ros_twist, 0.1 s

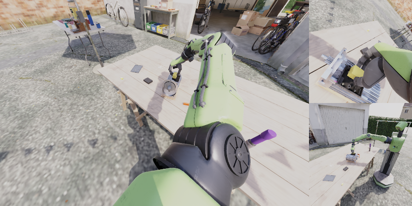R 435 -661 197, -7 -8 -99, 93 35 -9, 22, tips 15 28 124, 24 65 125, 6 66 125, -10 42 56. Base. Head -48 50. Camera 101 -57 652, 43 -48 -76, -74 -67 0

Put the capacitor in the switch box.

twist: {linear: {x: 0.000, y: -0.001, z: -0.051}, angular: {x: 0.00, y: 0.00, z: 0.00}}
gripper: {position: 0.007}
thumb: {thumb_x: 0.000, thumb_y: 0.000, thumb_z: 0.000}
index: {index_x: 0.000, index_y: 0.000, index_z: 0.000}
middle: {middle_x: 0.000, middle_y: 0.000, middle_z: 0.000}
ring: {ring_x: 0.000, ring_y: 0.000, ring_z: 0.000}
cmd_vel: {linear: {x: 0.000, y: 0.000}, angular: {z: 0.00}}
head: {pan: 0.00, tilt: 0.00}
